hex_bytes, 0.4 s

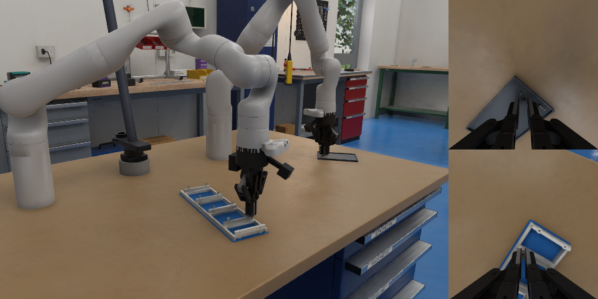R 66 357 814, 1 100 0, -50 0 -86, 5. L 391 373 1398, 6 100 4, -51 0 86, 13. Camera 408, 0 26 96, 100 -1 0

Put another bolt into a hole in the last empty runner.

800800800800800800FFF80B7FD857800800800D8F
